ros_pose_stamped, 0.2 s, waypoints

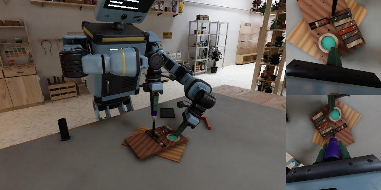R 475 -33 189, 0 1 -100, 94 -34 0, 34. L 533 71 44, -34 -42 -84, -76 64 -1, 0. Base. Camera 1022 -445 472, -80 51 -31, 55 83 -3
right_pose: {position: {x: 0.4745, y: -0.0327, z: 0.1894}, orientation: {x: -0.820, y: -0.573, z: -0.002, w: 0.003}}
right_gripper: {position: 0.0336}
left_pose: {position: {x: 0.5325, y: 0.0711, z: 0.0436}, orientation: {x: 0.404, y: -0.871, z: 0.121, w: 0.253}}
left_gripper: {position: 0.0000}
base: {forward: 0.0000, left: 0.0000, turn_left: 0.000}

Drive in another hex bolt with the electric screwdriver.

right_pose: {position: {x: 0.4765, y: -0.0319, z: 0.1927}, orientation: {x: -0.820, y: -0.573, z: -0.005, w: -0.001}}
right_gripper: {position: 0.0202}
left_pose: {position: {x: 0.5316, y: 0.0738, z: 0.0347}, orientation: {x: 0.407, y: -0.871, z: 0.114, w: 0.251}}
left_gripper: {position: 0.0002}
base: {forward: -0.0001, left: -0.0001, turn_left: 0.000}
